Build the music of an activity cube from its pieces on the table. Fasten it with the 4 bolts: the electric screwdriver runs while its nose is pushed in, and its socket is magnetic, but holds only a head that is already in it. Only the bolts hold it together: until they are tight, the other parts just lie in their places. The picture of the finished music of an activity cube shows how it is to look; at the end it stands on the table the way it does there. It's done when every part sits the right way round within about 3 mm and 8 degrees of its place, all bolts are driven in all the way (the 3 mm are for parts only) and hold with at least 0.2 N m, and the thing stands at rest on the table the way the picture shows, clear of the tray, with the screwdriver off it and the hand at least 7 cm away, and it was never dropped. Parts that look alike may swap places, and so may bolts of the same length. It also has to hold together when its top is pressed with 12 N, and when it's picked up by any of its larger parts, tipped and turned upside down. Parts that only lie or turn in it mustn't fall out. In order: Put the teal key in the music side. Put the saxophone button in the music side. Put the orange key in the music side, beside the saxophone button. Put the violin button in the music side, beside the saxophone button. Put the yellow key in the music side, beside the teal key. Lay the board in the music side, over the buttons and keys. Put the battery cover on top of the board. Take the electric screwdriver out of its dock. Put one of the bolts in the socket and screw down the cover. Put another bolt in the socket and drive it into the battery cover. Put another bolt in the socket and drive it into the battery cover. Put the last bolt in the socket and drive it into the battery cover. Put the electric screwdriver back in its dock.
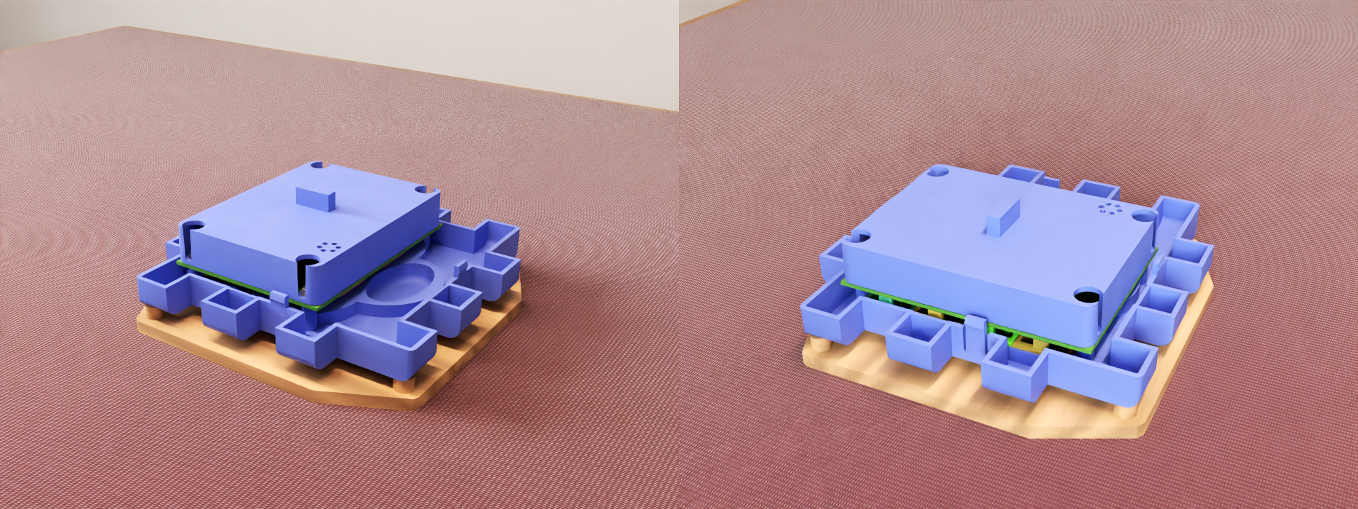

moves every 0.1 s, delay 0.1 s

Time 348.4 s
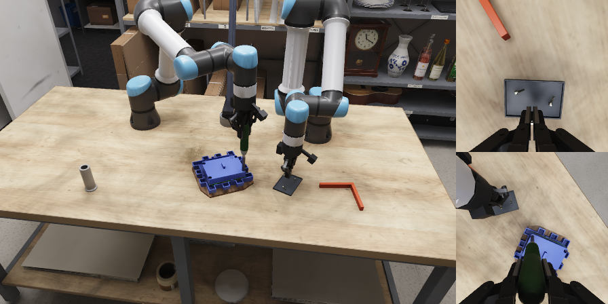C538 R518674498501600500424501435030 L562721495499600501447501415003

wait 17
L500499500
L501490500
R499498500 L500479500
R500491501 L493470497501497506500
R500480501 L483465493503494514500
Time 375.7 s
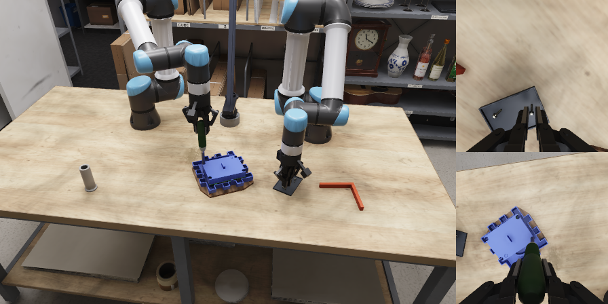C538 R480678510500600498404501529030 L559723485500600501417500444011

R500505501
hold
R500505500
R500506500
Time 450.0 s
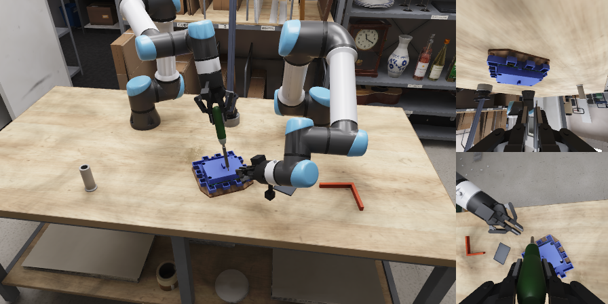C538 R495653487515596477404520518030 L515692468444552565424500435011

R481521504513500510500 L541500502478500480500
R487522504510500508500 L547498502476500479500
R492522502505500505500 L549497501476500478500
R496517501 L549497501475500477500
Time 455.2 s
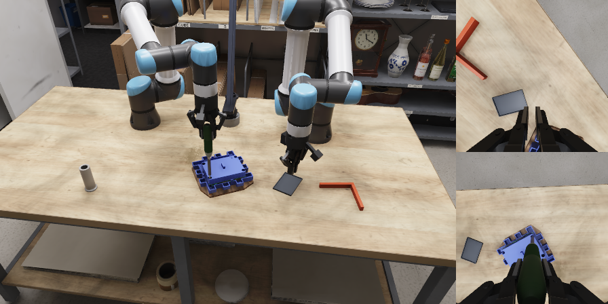C538 R486670489500600496402501520030 L558693468500600501423501436011

R500505500
R500504500
R500504500
R500505500
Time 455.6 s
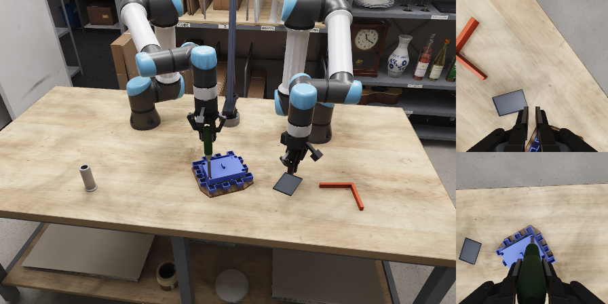C538 R486672489500600496402501520030 L558693468500600501423501436011

R500505499
R499505499
R499506500
R500499500
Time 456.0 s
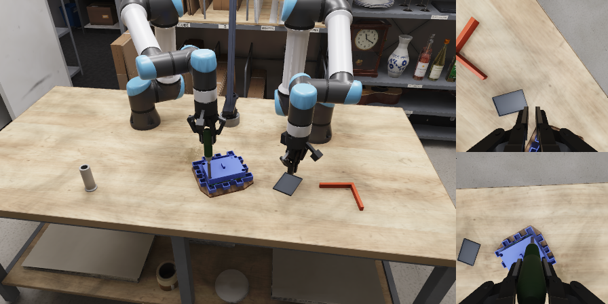C538 R486674489501600496402502520030 L558693468500600501423501436011

hold
hold
hold
hold
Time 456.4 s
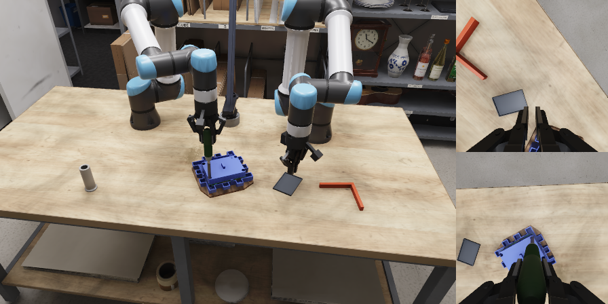C538 R486674489500600496402501520030 L558693468500600501423501436011

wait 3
R500498500
R500495501
R500493501
R501493500
R501495500
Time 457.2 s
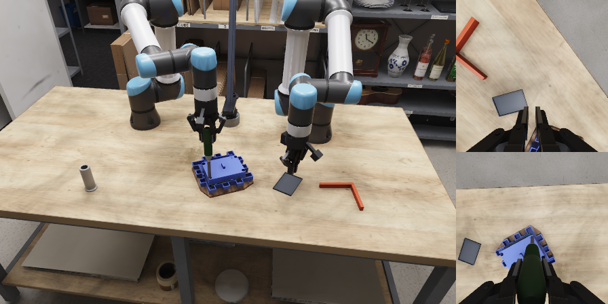C538 R486672489500600496402501520030 L558693468500600501423501436011

R500497500
hold
hold
hold
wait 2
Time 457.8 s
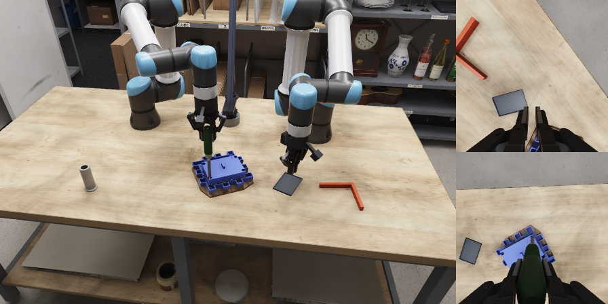C538 R486671489500600496402501520030 L558693468500600501423501436011

hold
hold
hold
hold
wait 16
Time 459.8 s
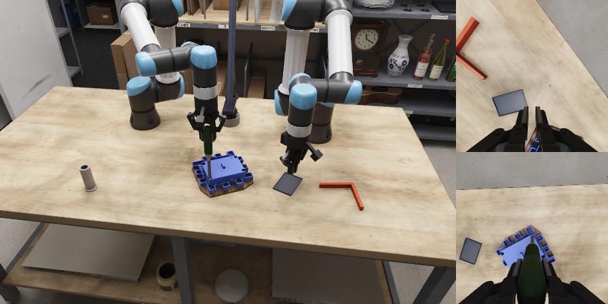C538 R486671489500600496402501520030 L558693468500600501423501436011

hold
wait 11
R500501500
R500503500
R501504500
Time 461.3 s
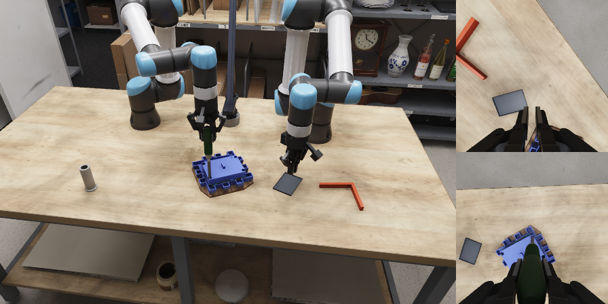C538 R486672489500600496402501520030 L558693468500600501423501436011

R501505500
R500506501
R499505501
R499504500
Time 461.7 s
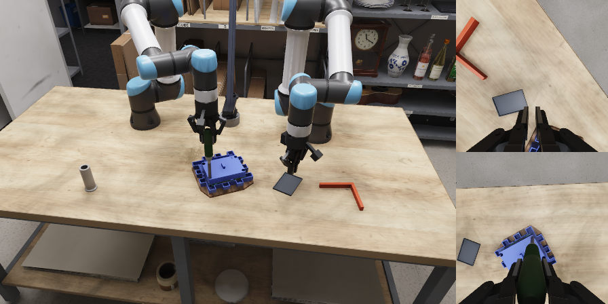C538 R486674489500600496402501520030 L558693468500600501423501436011

R500499500
hold
hold
hold
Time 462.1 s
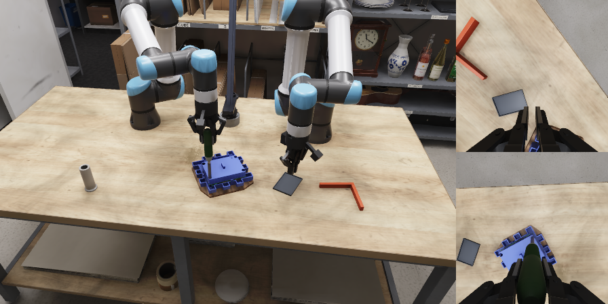C538 R486675489500600496402501520030 L558693468500600501423501436011

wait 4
R500501499
R500504499
R500506500
R500506500
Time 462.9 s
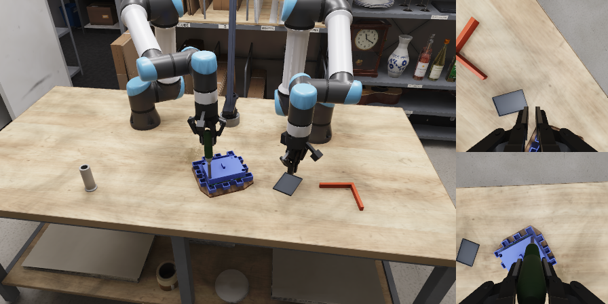C538 R486676489500600496402501520030 L558693468500600501423501436011

R500506500
R499506500
R499506500
R500505500
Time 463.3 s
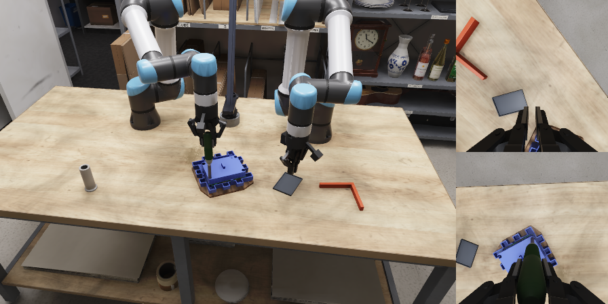C538 R486677489501600496402501520030 L558693468500600501423501436011

R500505500
hold
R500505501
R500506501
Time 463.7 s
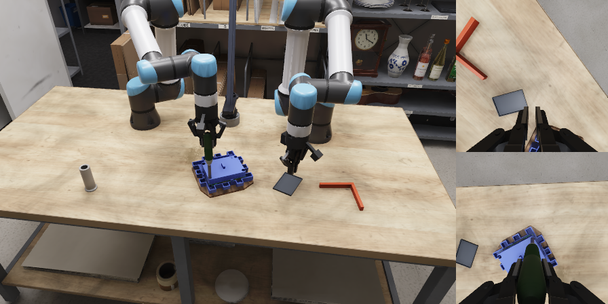C538 R486678489501600496402501520030 L558693468500600501423501436011

hold
hold
R499506500
hold
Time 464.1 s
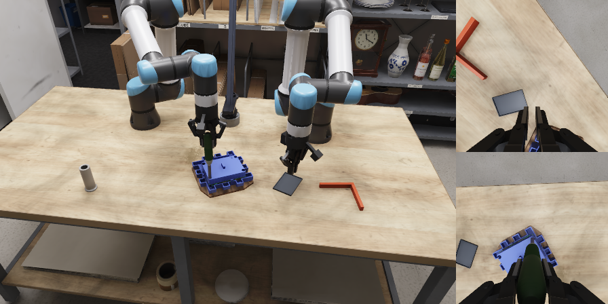C538 R486678489500600496402501520030 L558693468500600501423501436011

hold
hold
R500506500
hold
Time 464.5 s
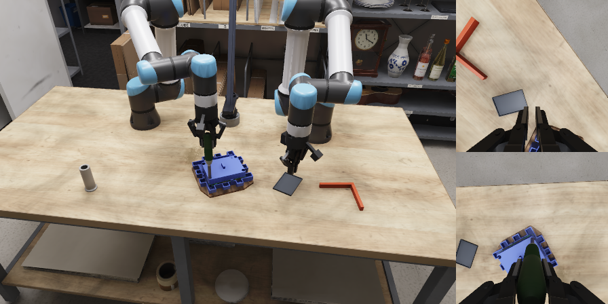C538 R486678489501600496402501520030 L558693468500600501423501436011

R500506501
R500506501
hold
R500506500
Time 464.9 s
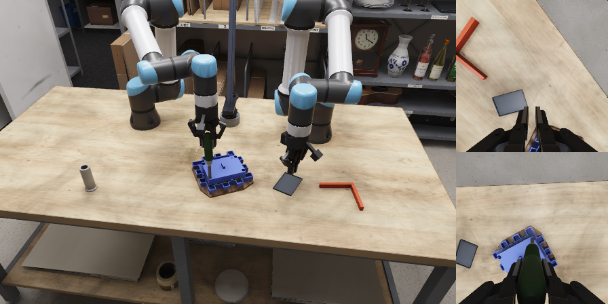C538 R486678489500600496402501520030 L558693468500600501423501436011

hold
R499506500
hold
hold
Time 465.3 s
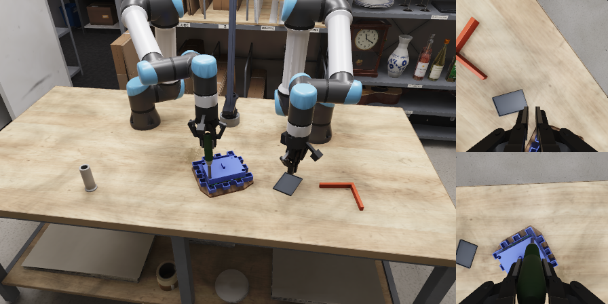C538 R486679489501600496402501520030 L558693468500600501423501436011

R500506501
hold
hold
R500506500
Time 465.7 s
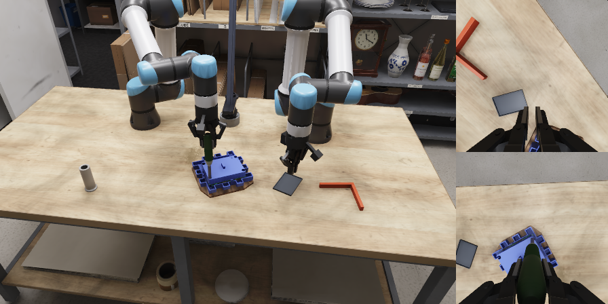C538 R486679489500600496402501520030 L558693468500600501423501436011

hold
hold
hold
R499506500
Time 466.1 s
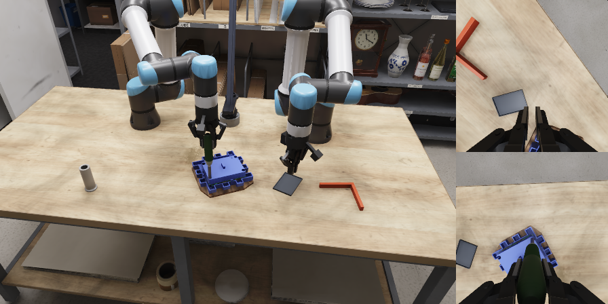C538 R486679489500600496402501520030 L558693468500600501423501436011

hold
hold
R500506501
hold
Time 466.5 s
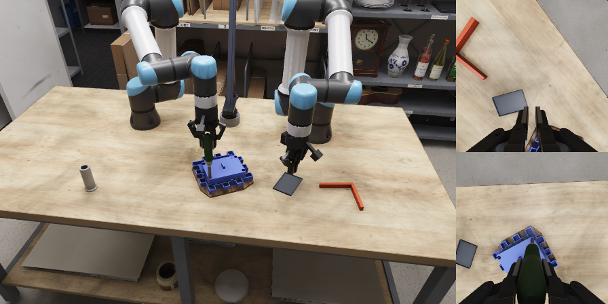C538 R486679489501600496402501520030 L558693468500600501423501436011

hold
R500506500
hold
hold
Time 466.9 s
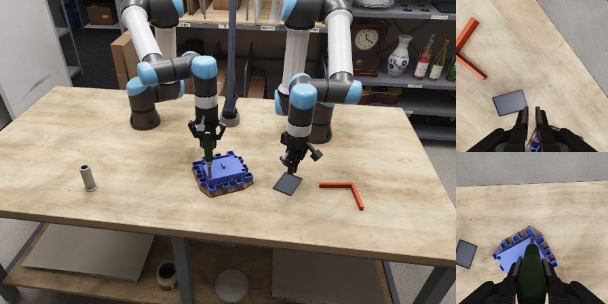C538 R486679489500600496402501520030 L558693468500600501423501436011

R499506501
R499506501
hold
hold
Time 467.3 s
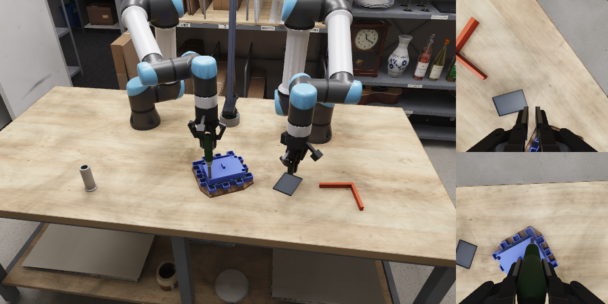C538 R486679489501600496402501520031 L558693468500600501423501436011

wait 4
R500505500501498500500
R500503500501495500500
R500495501500496500500
R501486501500498500500
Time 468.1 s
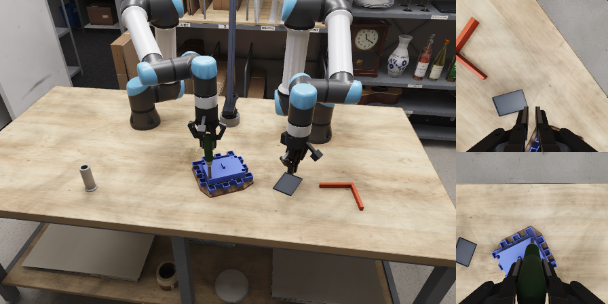C538 R486679488501600496401501516031 L558693468500600501423501436011

R501488501
hold
R501498500
hold
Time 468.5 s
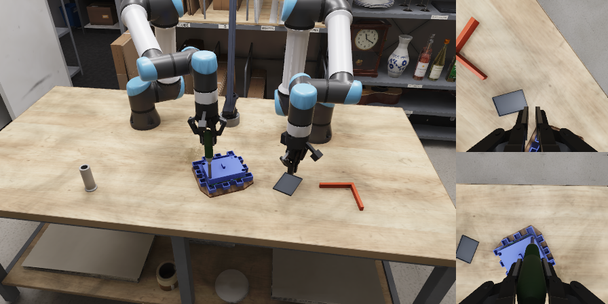C538 R486675489500600496401501515031 L558693468500600501423501436011

hold
hold
hold
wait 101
R500493500
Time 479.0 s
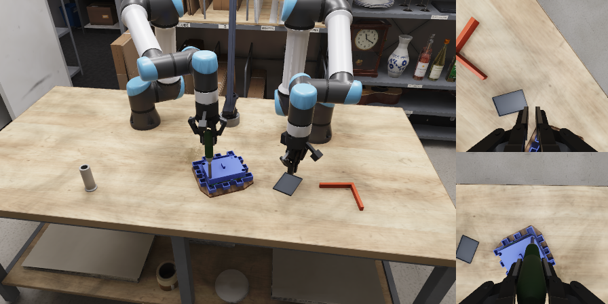C538 R486675489500600496401501515031 L558693468500600501423501436011

R499482500
R494472500
R486466500
R472471500
